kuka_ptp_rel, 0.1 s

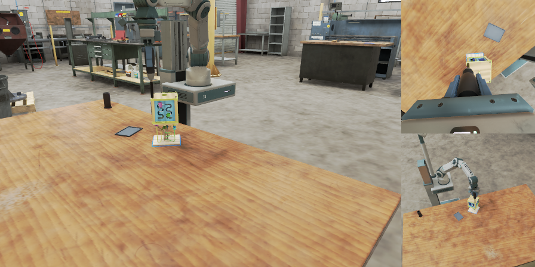R joints 40 46 -47 58 32 87 51, 357 -547 1095, 1 0 -100, -78 63 0, 37. Torso joints 508. Base. Camera 1284 -1206 1231, -66 66 -35, 71 71 0

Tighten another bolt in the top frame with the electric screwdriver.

GRIP(27.0)
